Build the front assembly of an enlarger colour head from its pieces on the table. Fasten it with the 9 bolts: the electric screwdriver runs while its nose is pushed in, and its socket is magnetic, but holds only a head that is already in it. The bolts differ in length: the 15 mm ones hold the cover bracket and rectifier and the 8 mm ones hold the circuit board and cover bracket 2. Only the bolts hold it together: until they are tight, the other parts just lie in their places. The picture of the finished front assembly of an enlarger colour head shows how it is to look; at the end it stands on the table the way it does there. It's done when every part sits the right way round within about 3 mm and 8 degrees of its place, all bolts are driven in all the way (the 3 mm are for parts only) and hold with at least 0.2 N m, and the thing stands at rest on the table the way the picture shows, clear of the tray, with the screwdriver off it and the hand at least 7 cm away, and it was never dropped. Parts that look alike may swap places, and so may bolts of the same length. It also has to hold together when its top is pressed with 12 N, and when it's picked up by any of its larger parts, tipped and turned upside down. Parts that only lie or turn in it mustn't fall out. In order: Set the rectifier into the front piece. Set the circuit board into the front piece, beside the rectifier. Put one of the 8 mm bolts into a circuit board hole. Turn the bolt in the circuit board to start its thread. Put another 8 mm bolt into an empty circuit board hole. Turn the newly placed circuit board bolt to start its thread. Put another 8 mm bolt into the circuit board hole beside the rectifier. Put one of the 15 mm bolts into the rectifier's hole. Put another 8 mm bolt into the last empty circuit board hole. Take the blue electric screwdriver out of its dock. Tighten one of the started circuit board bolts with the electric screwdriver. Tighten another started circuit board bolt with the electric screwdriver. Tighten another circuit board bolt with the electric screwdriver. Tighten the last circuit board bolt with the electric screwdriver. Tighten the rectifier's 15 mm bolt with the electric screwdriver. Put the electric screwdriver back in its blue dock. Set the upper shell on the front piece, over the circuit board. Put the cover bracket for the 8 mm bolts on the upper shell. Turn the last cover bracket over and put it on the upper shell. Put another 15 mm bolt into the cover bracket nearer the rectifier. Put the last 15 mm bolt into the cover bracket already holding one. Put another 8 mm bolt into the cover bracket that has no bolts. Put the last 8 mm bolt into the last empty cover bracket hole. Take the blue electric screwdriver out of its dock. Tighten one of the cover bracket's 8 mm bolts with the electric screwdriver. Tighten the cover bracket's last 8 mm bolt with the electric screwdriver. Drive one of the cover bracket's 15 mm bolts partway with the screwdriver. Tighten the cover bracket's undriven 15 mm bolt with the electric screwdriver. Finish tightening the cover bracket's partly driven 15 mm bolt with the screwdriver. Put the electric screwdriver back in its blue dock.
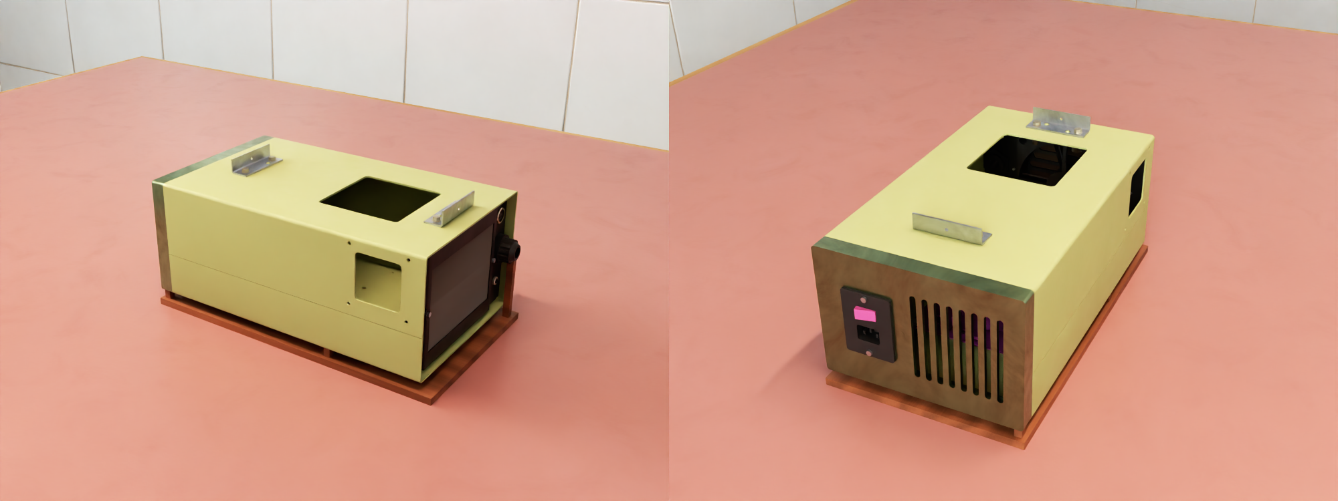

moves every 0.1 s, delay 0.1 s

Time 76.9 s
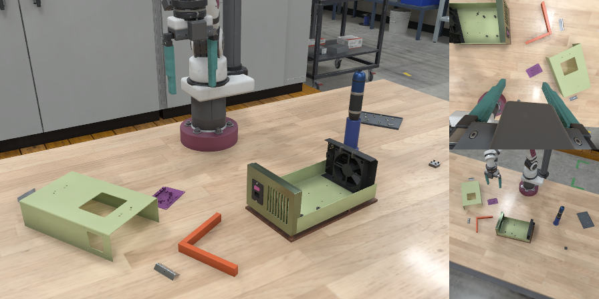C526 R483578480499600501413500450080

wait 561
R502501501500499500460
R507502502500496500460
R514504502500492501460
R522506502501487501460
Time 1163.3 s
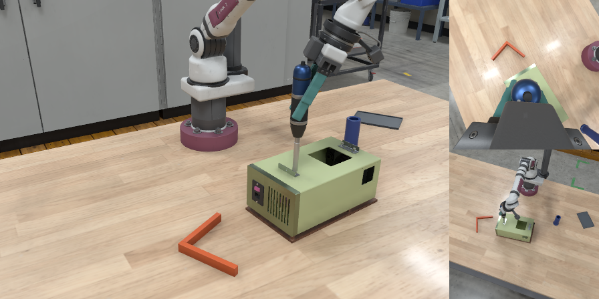C526 R533583460459591501501499600033

hold
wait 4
R500501500
R500504500
R500505500
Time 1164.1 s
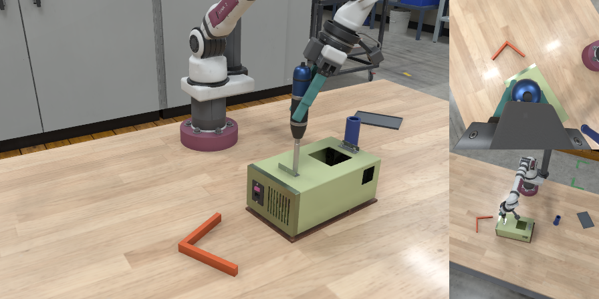C526 R533584460460591501501499600033

R500505500
R500506500
hold
hold
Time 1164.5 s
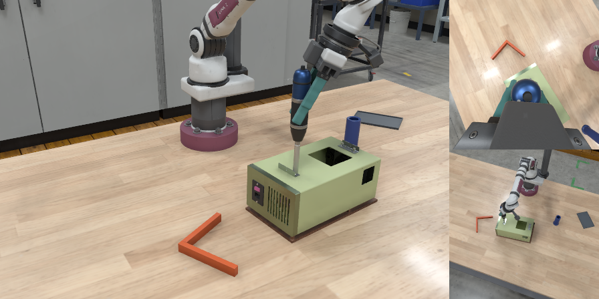C526 R533585459460591501501499600033

hold
R500504501
hold
hold
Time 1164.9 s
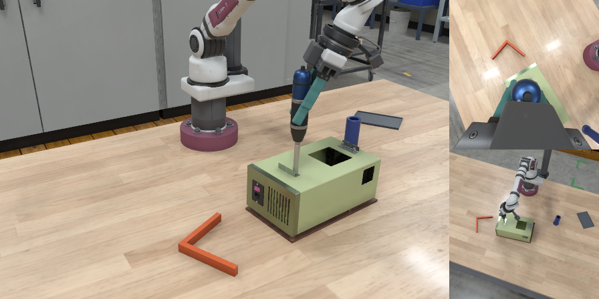C526 R533585460459591501501499600033

hold
R500504500
hold
hold
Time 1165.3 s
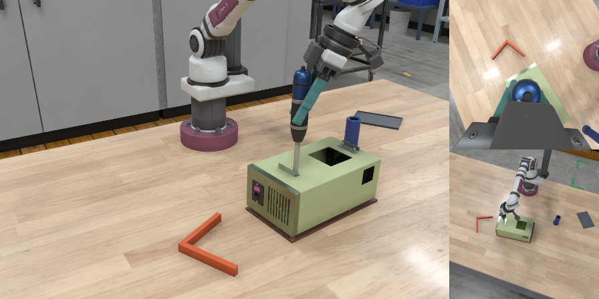C526 R533585460459591501501499600033

hold
R499504500
hold
R500504500
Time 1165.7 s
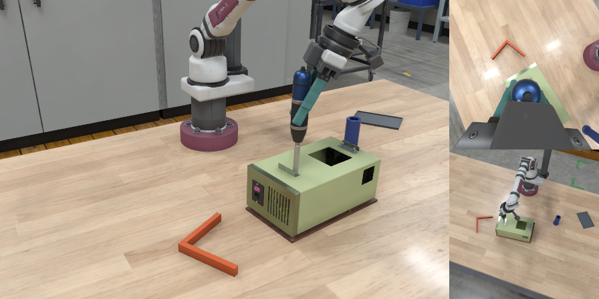C526 R533585460460592501501499600033

R500505501
hold
hold
R500504500
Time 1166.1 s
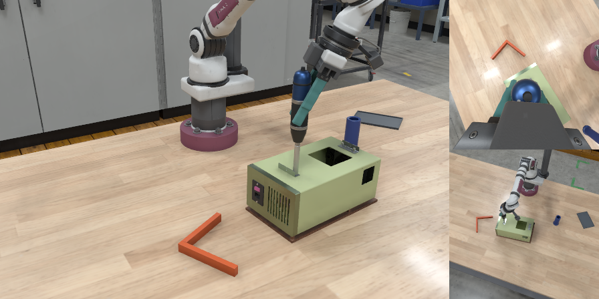C526 R533585460459591501501499600033

hold
hold
hold
R499504500
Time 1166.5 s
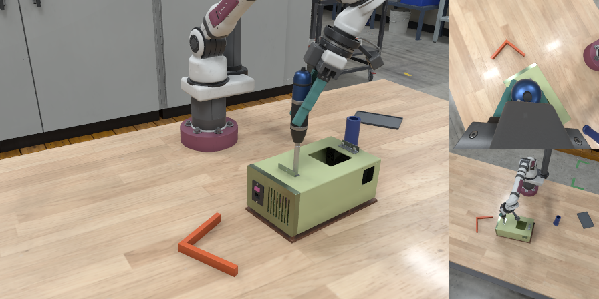C526 R533586460459591501501499600033

hold
hold
R500504500
hold
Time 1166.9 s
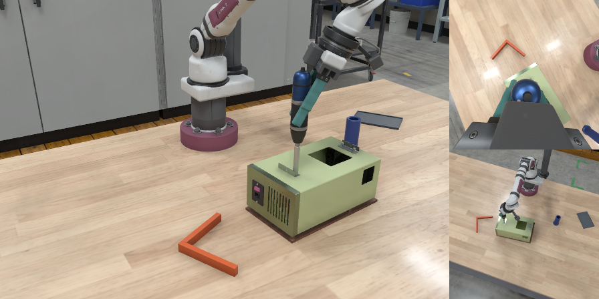C526 R533586460460591501501499600033

hold
hold
R499505501
hold
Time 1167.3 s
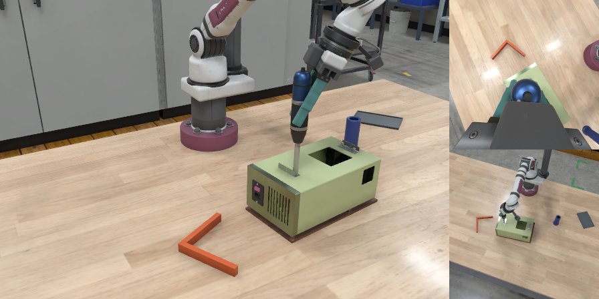C526 R533586460460591501501499600033

hold
R500504500
hold
hold
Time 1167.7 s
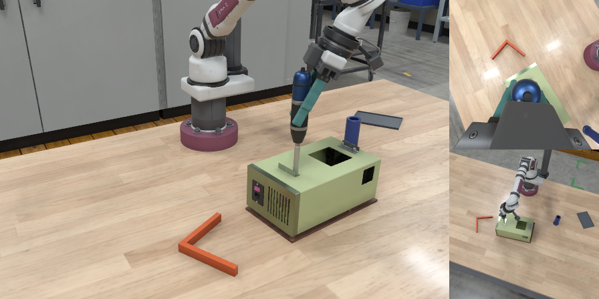C526 R533586460459591501501499600033

R499505500
hold
hold
hold
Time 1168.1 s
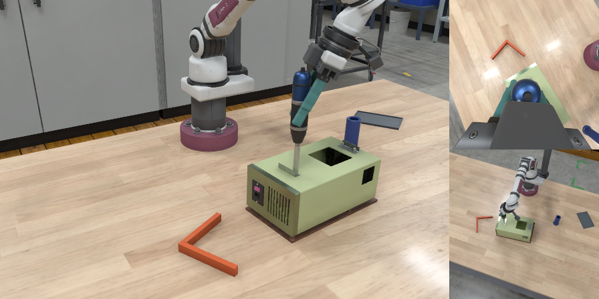C526 R533586460460591501501499600033

hold
hold
hold
hold
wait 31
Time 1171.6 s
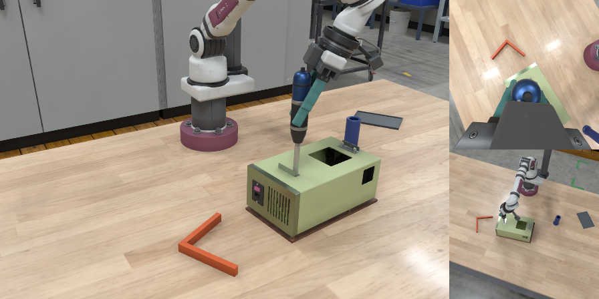C526 R533586460460591501501499600033

hold
hold
hold
hold
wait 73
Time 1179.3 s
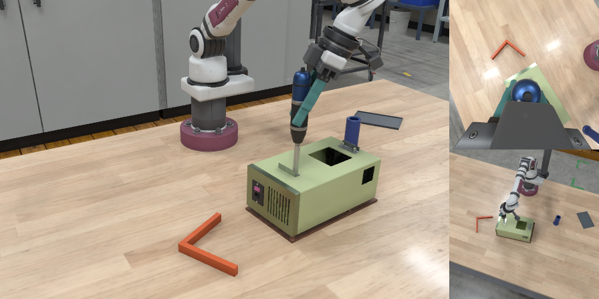C526 R533586460460591501501499600033

hold
hold
hold
hold
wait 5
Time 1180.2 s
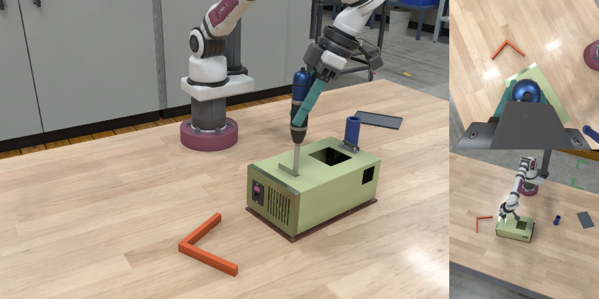C526 R533586460460591501501499600033

hold
hold
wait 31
R500502501
R500496501
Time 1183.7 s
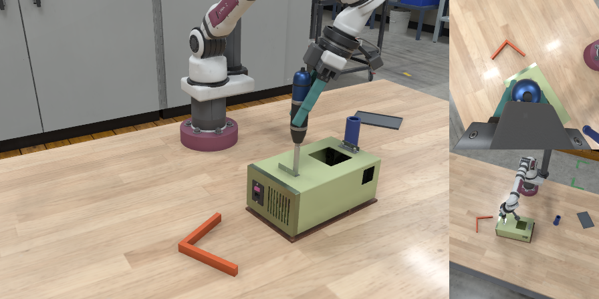C526 R533586460460591501501499600033

R502490503500499500500
R507485506500498500500
R518482512501496500500
R530487518501493500500
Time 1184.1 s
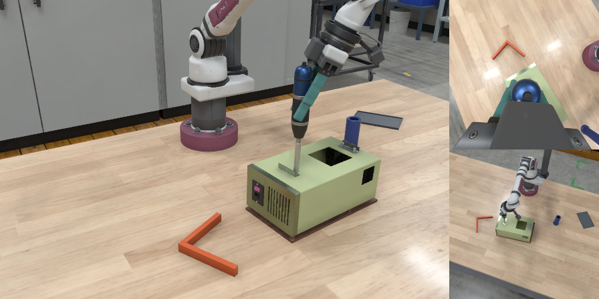C526 R535581461459591500499500600033

R539492524501490500500
R542493527501488500500
R543493528500488500500
R542494530500488500500
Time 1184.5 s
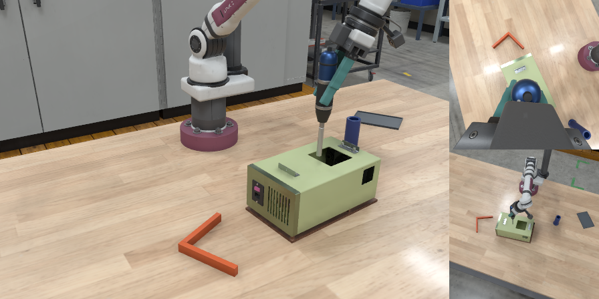C526 R550578471459591495484499599033

R539496531500489500500
R535498528500490499500
R527502522500492499500
R517507513
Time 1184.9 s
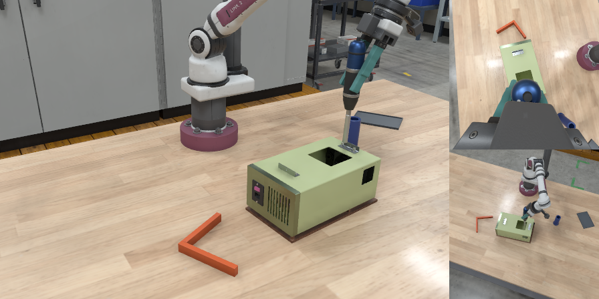C526 R565577483461591488469499595033

R508508506501498499500
hold
hold
R500499500
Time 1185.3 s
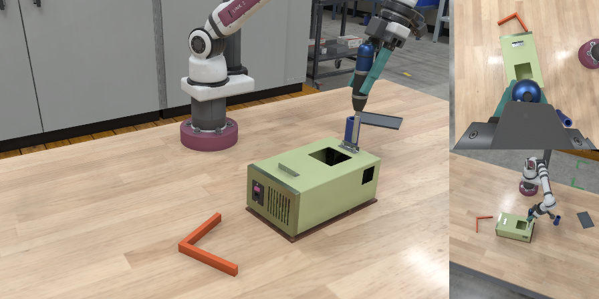C526 R568579485462592488466499594033

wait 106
R500500500
R501503500
R501506500
R501507501
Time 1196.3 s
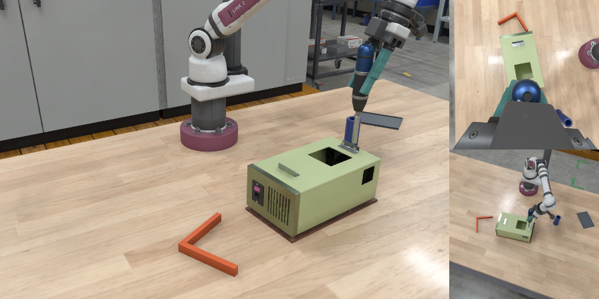C526 R569580485462592487467499594033

R501506501
R501503500
hold
hold
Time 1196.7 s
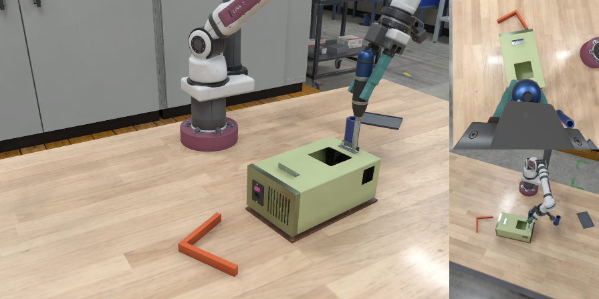C526 R569583485462592488467499594033

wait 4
R500500500
R500502500
R500504500
R500504501
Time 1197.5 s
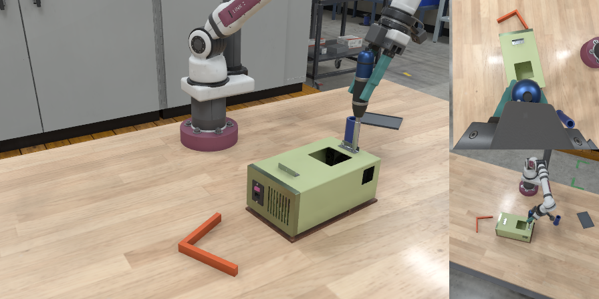C526 R569583485462592487467499594033

R500504501500500501500
hold
R499503500
R499503500
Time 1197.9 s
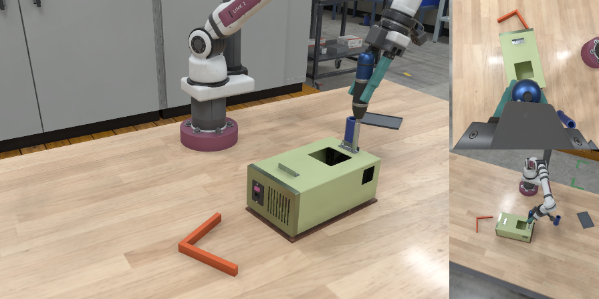C526 R569584485462591487466499594033

R499503500
R499504500
hold
hold
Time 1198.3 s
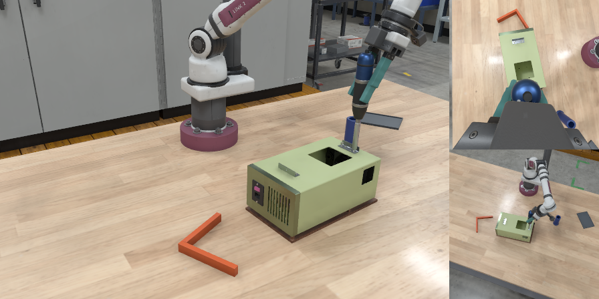C526 R569584485462592487466499594033

R500504500
hold
hold
R499503500
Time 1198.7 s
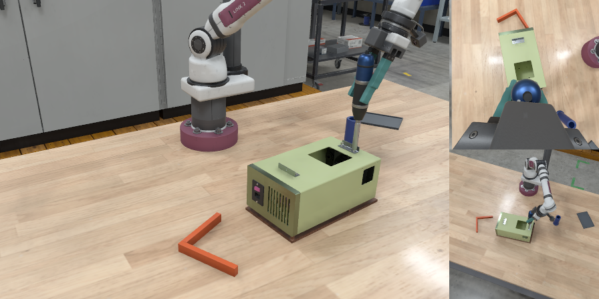C526 R569584485462591487466499594033

hold
hold
hold
hold
